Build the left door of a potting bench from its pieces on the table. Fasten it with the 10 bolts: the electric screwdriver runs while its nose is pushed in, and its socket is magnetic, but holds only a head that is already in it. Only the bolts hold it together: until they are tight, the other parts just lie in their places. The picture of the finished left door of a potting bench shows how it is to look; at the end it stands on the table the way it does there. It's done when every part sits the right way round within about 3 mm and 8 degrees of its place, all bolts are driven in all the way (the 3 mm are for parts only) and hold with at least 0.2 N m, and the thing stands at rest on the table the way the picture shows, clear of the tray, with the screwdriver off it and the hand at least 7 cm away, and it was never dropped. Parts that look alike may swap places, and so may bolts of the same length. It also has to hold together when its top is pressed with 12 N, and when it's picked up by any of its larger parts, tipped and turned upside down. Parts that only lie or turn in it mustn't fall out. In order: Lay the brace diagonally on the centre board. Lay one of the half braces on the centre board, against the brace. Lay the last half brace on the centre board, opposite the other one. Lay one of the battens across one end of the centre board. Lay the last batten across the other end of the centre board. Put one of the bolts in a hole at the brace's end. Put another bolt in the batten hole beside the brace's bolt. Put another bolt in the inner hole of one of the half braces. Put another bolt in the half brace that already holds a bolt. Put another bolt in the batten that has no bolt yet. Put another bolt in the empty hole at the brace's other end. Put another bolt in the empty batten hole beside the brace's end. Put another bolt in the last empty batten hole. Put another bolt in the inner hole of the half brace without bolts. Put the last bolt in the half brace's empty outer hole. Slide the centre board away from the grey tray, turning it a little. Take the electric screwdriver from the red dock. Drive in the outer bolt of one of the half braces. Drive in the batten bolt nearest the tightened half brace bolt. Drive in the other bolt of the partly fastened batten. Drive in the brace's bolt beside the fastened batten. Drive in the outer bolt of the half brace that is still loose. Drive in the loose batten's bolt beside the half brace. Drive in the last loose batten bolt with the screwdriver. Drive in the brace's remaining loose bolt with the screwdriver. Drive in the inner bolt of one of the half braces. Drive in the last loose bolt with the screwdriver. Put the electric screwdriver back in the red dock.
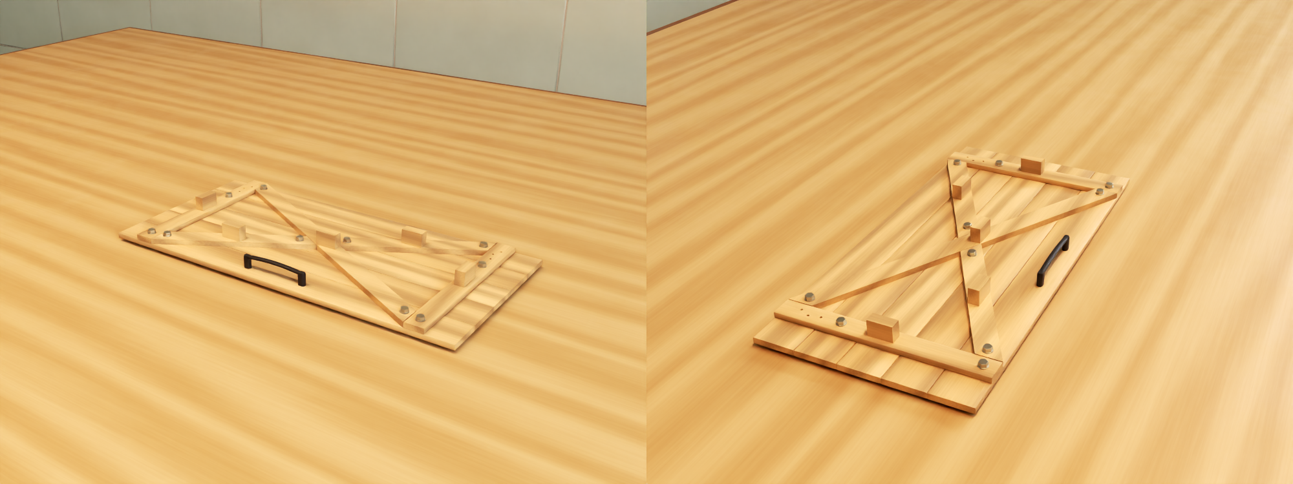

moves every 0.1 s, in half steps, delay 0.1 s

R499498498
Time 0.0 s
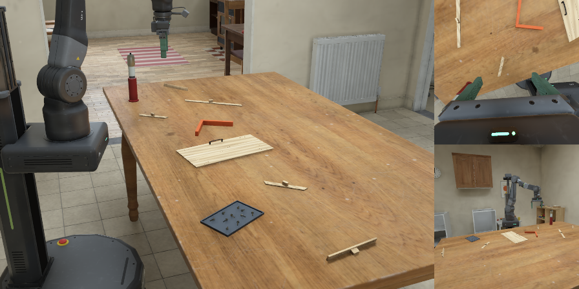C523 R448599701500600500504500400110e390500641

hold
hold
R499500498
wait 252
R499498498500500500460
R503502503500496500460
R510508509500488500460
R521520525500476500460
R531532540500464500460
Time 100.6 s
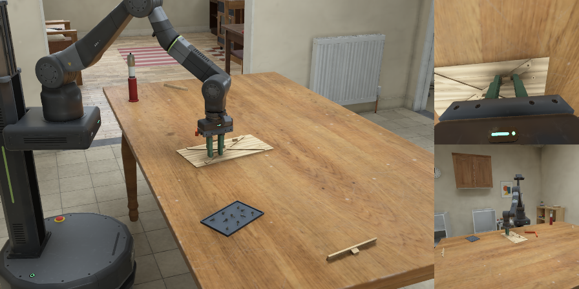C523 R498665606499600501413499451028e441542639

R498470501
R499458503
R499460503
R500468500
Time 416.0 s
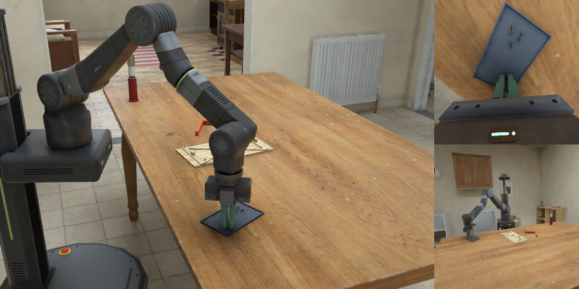C523 R508667501501600499599499485010e458547552

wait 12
R498498501
R499498498
R499498496
R498498494
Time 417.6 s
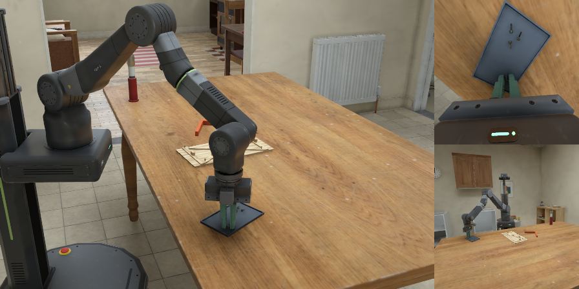C523 R508667501501600499599498485010e458547552

R496498495
R496498495
R497498497
R499500498
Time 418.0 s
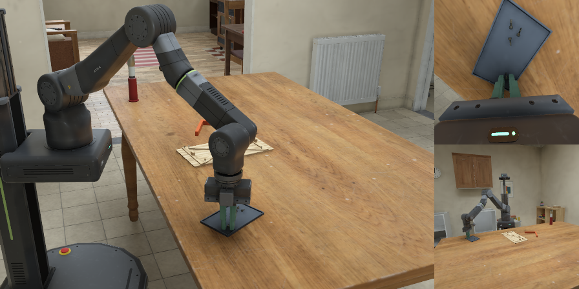C523 R508667499501600499599498485010e458548551

hold
R499500503499500498490
hold
hold
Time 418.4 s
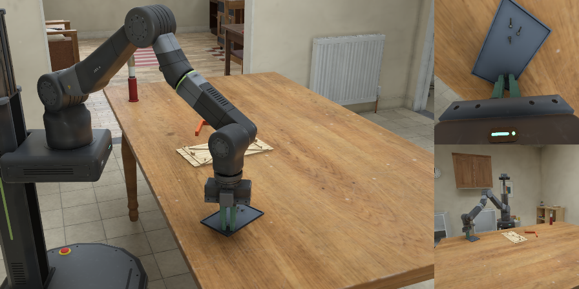C523 R508667499502600499599498485010e458548551

hold
hold
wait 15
R498494501
R496486501
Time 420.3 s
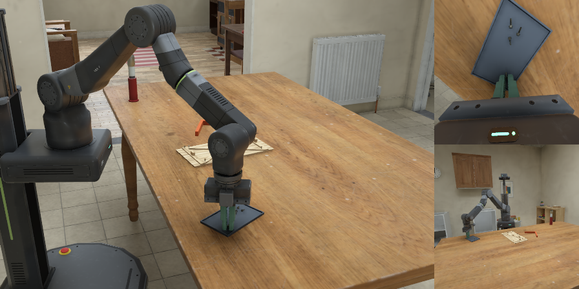C523 R508667499502600499599498485006e458548551

R498474505501504502500
R499466511503508501500
R506464530507518502500
R510470549512528504500
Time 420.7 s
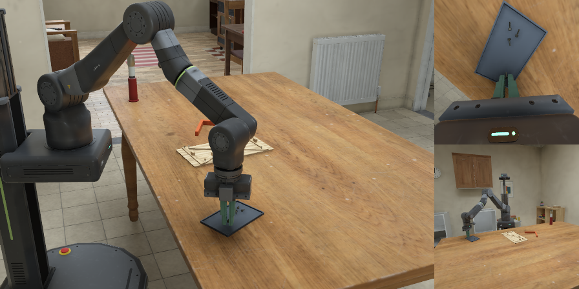C523 R508662500501600500598498482006e456545552

R515478569516538505500
R516488583519548506500
R516492590522554509500
R516494590523554511500
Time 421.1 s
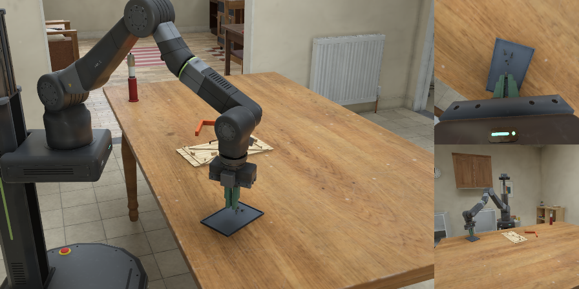C523 R511658513500599511590505456006e457542557

R519492587523554513500
R521492586522552516500
R521492586523552518500
R521492588522552520500
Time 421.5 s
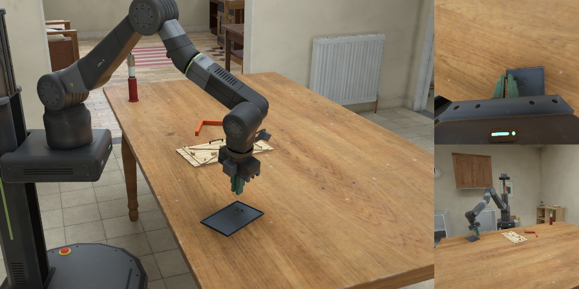C523 R515657532498596528565523427006e459542561

R519492587522550522500
R517494587521550525500
R515494588522550526500
R515494588522548528500
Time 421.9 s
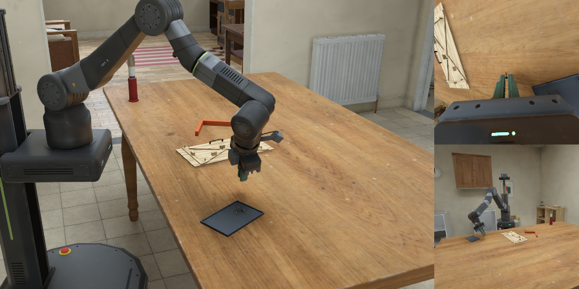C523 R519656551496590544528543414006e462543566

R517494587521546531500
R518492589522544533500
R517490587520544535500
R518490585520542535500
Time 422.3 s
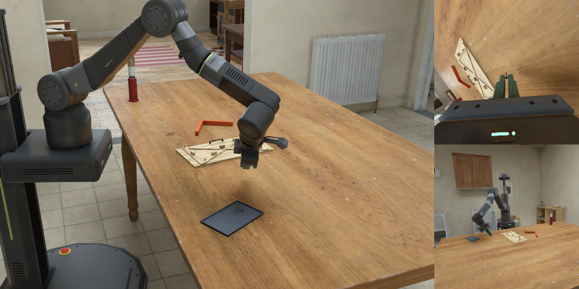C523 R522655570495580559487558420006e465545571

R521494588521540537500
R523496592522538539500
R521494588521538542500
R521490586519536544500
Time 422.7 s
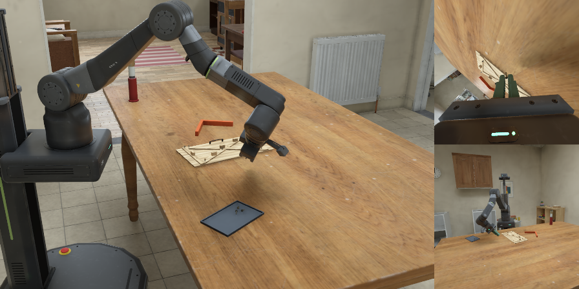C523 R526654586494570571452560436006e469549576

R518490585519534544500
R514492586520532546500
R516490583521530548500
R520490582521528548500
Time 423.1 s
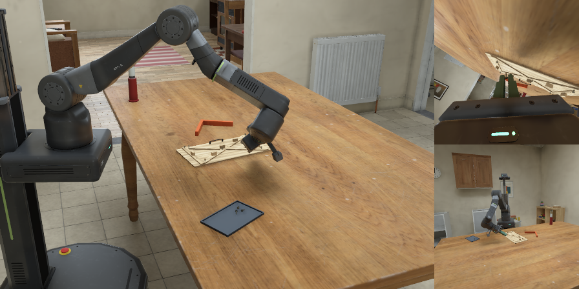C523 R531652608493555583417543464006e473553581

R521492581520526546500
R521496580518522547500
R519504568515518539500
R512516549512514530500
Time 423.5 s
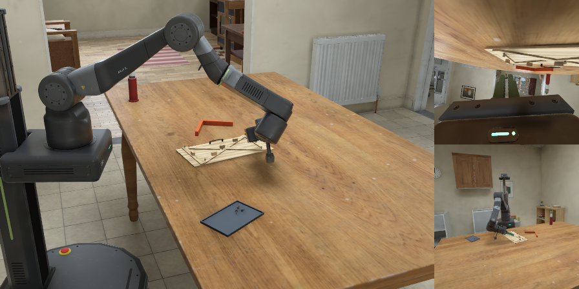C523 R536651625492540591402514486006e477559587

R507524527508510516500
R502528512503506508500
R499524503501502502500
R498516501
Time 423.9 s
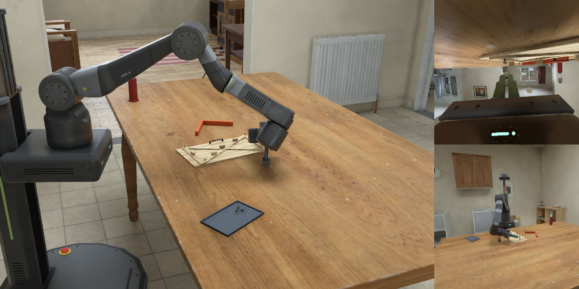C523 R538655633494533594400500494006e480565590

R498508501
R498502501
hold
hold
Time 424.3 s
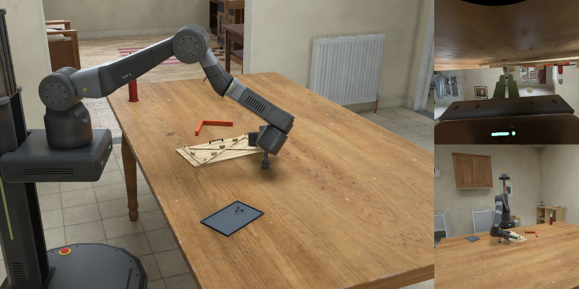C523 R538658633494533594400500494006e481567590

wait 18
R497500499
R496504499
R494506500
R496508499
R496506499
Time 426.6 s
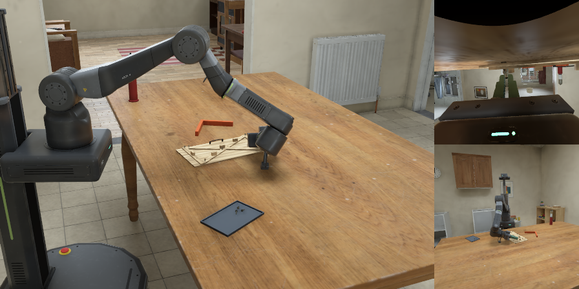C523 R537659632494533594400500494006e481567590

R496506501
R496504501
R500502500
R503498497
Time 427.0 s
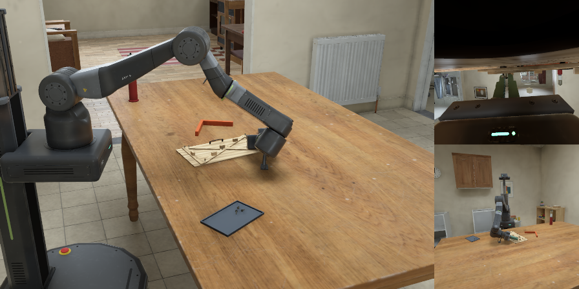C523 R537660632494533594400500494006e481568589

R504498499
R501500504
R496500506
R492500503
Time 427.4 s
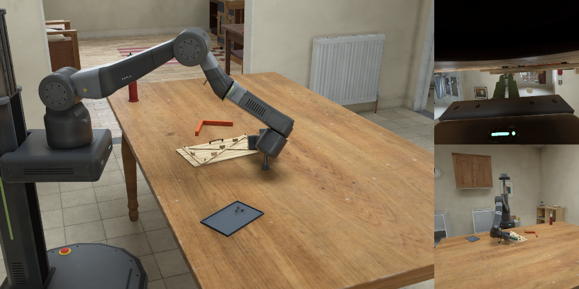C523 R538661632494533594400500494006e482569589

R493500498
R497498497501500502500
R501498497
R504498499500500500500
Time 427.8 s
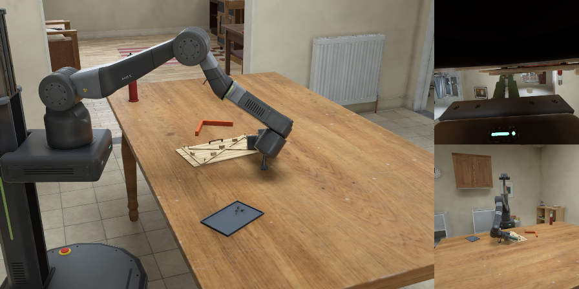C523 R537661632494533594400499494006e481569589

R503498503
R499498504
R495500504
hold
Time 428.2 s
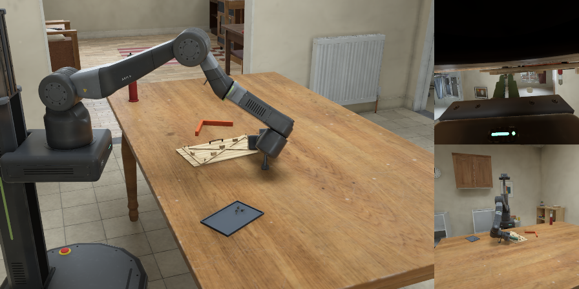C523 R538661632494533594400499494006e482569589

R497500499
R499500498
R500502500
hold
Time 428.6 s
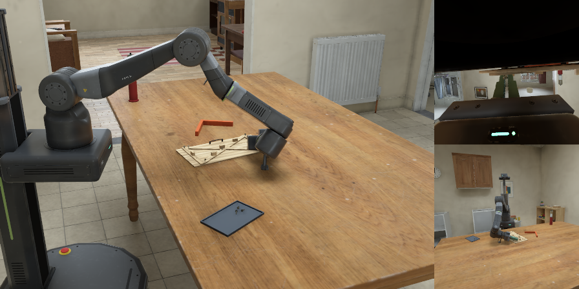C523 R537661632494533594400499494006e482569589

hold
hold
hold
hold
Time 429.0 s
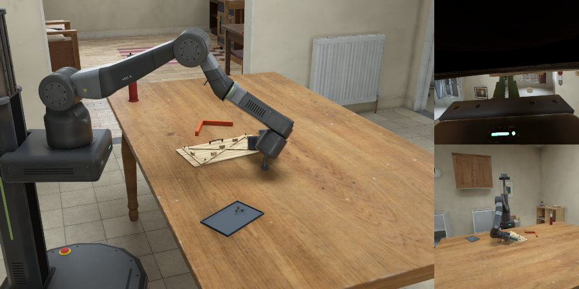C523 R537661632494533594400499494006e482570589

hold
R500498500500500500515
R500498500500500500504
hold
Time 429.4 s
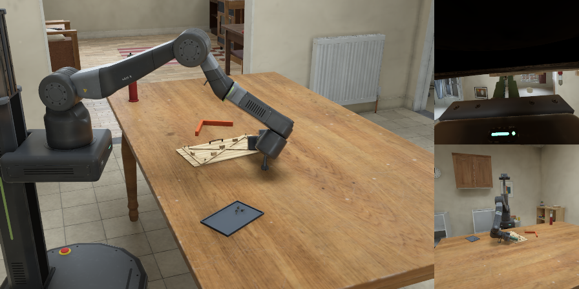C523 R538661632494533594400499494006e482570589

hold
hold
hold
hold
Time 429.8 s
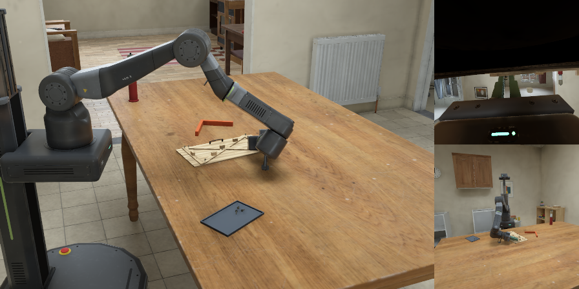C523 R538661632494533594400499494010e482570589

hold
hold
hold
hold
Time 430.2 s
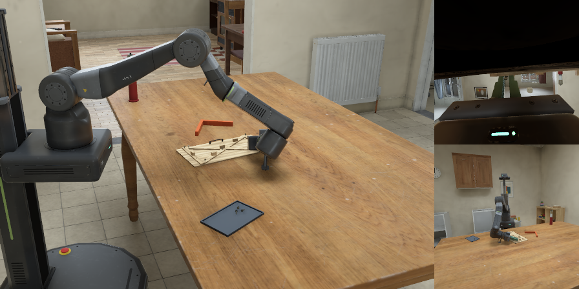C523 R538661632494533594400499494010e482570589

hold
hold
hold
hold
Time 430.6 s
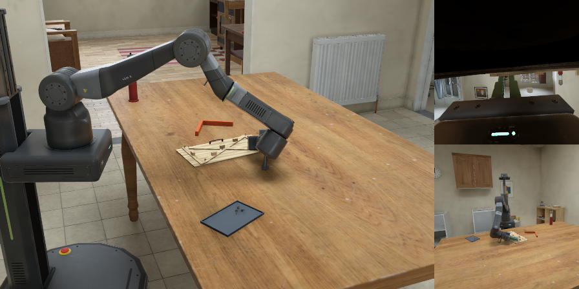C523 R538661632494533594400499494010e482570589

hold
hold
hold
hold
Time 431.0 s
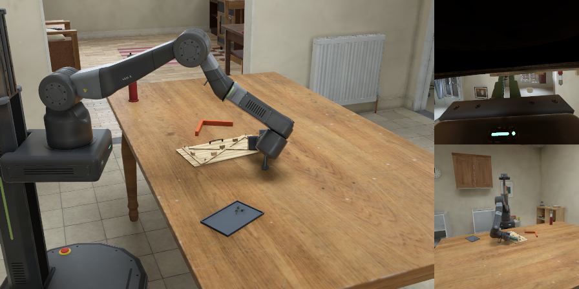C523 R538661632494533594400499494010e482570589

hold
hold
hold
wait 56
R496496499
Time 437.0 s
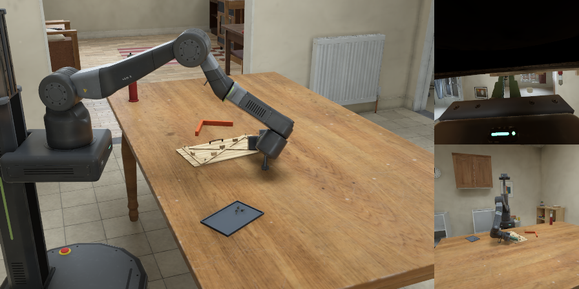C523 R538661632494533594400499494010e482570589

R496492499
R497482499
R499470498
R495460487496500499500
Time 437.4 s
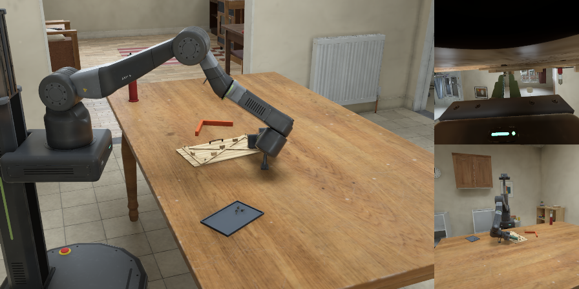C523 R537659632494533594400499494010e481568589

R492458469489502499500
R487468443481504500500
R480486422475504500500
R477498407469504502500
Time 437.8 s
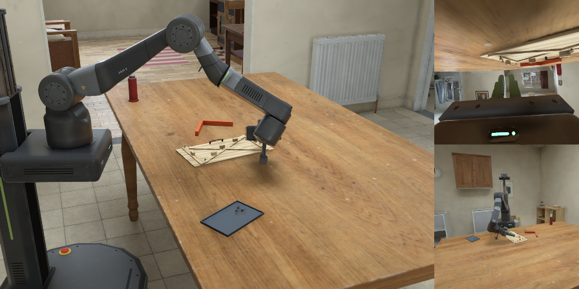C523 R535652623496542591400499496010e477559587

R476504398465504501500
R477504389463504502500
R473502383461504503500
R472502381460504501500
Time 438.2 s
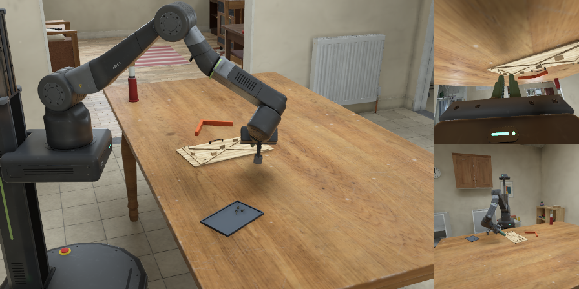C523 R531653600498563577400497500010e471550581

R471502383462504500500
R471502385463504502500
R471504383461506503500
R471504385460506501500
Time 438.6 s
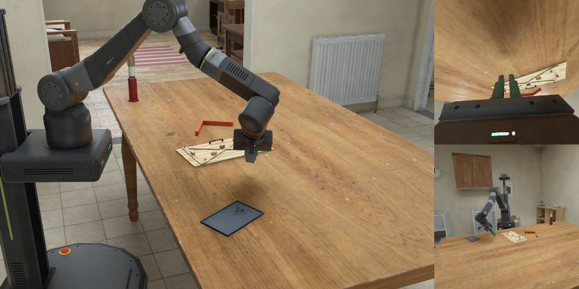C523 R525653575500582557400497505010e465543575

R471504385460504501500
R471502385461504503500
R471502385461504503500
R473500384460504501500
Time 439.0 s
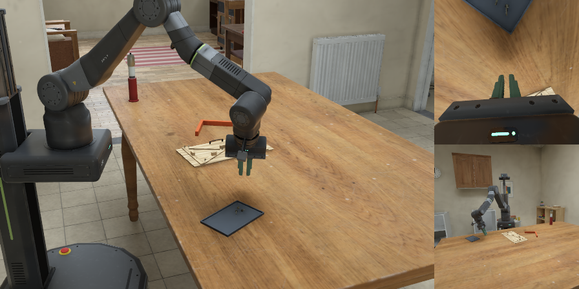C523 R520654553501593536400497509010e460538570

R473502383462506500500
R477506396466504501500
R482514415471504501500
R488522445479502501500
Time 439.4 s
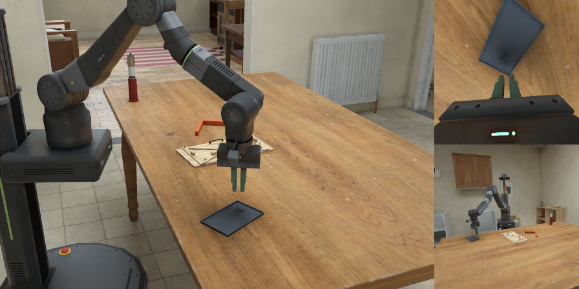C523 R514655526501600508401500513010e457537566

R492528469487502500500
R496526489
R499518498
R499508503
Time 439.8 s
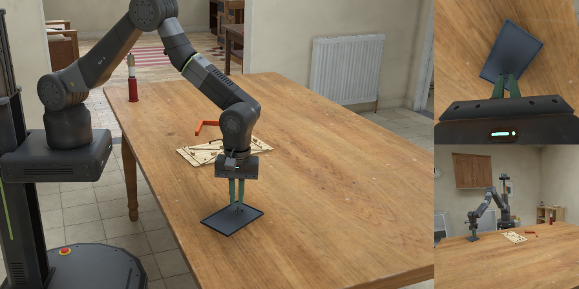C523 R513661520501600501401500514010e459540563

R499502503
hold
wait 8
R498500501500498500503
R497502497
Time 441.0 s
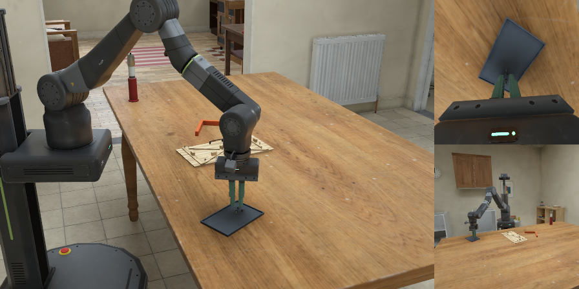C523 R513661520501600500401501514010e459541563

R497504492500496500500
R497506486498492501500
R497508484498490501495
R497508486499492498500
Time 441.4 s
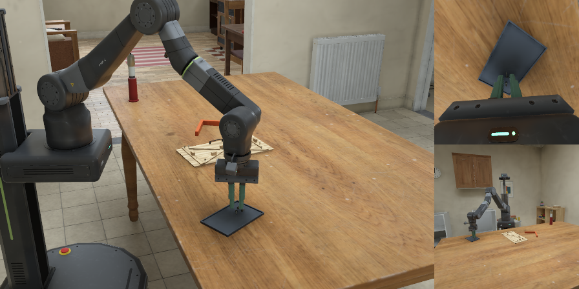C523 R513662519500600500401500512013e460542562

R497506491
hold
R498500501
R498504501
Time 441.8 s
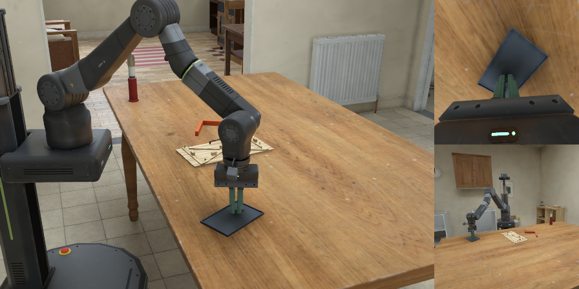C523 R513664516501600500400501507006e460543561

R498508501
R500508500
R500504500
R499502503
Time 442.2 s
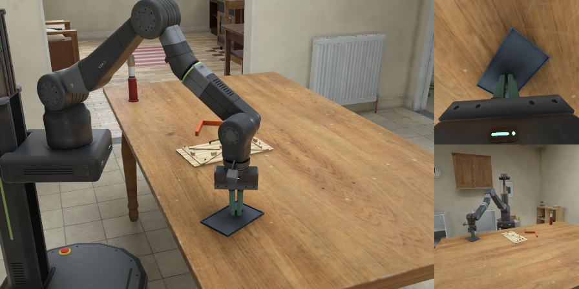C523 R513666516501600500400501507006e461545560

R499500503500500500494
hold
R498498501
hold
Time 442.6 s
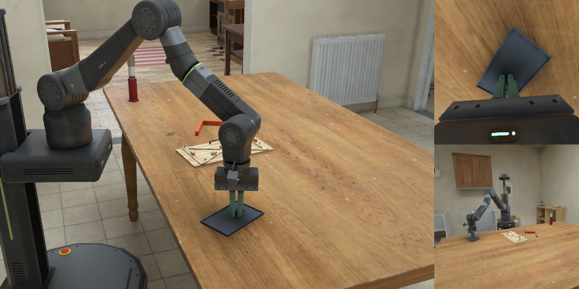C523 R513667516501600500400501507006e461545560

hold
R497498499
R498496494
R499496492
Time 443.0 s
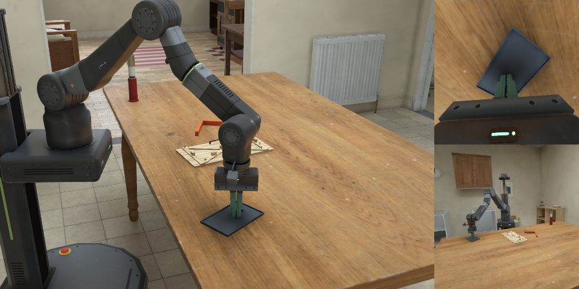C523 R513667515501600500400501507002e461545560

R497498492
R496500493
R497500491
R499500490
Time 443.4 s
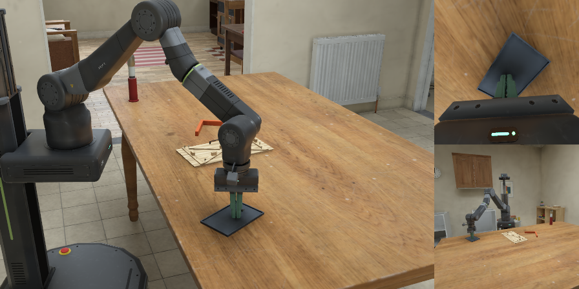C523 R513667513501600500400501507002e461546559

R499498490500500500514
R497498492500500500509
hold
hold
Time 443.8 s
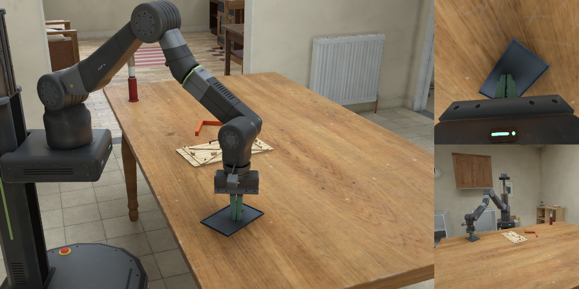C523 R513667511501600500400501507002e461547557

hold
hold
hold
hold
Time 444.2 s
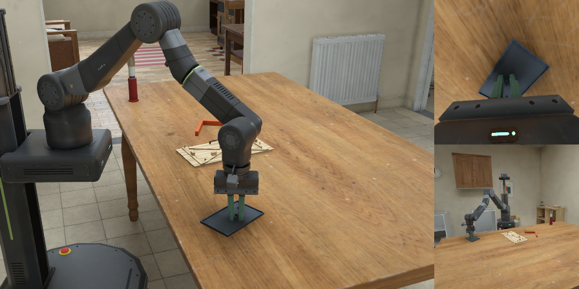C523 R512667511501600500400501507011e461547557

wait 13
R499498504
R501496510
R500496513
R499498511
R499498511
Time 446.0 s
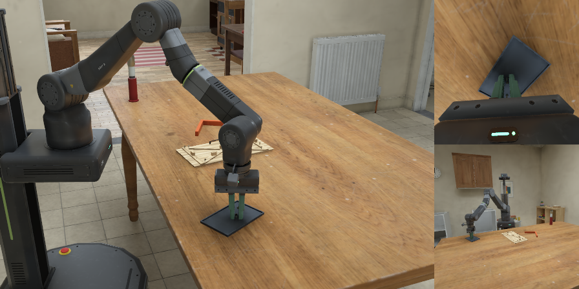C523 R513666513501600500400501507011e461546558

R500498513
R498498513
R498498511
R498500507
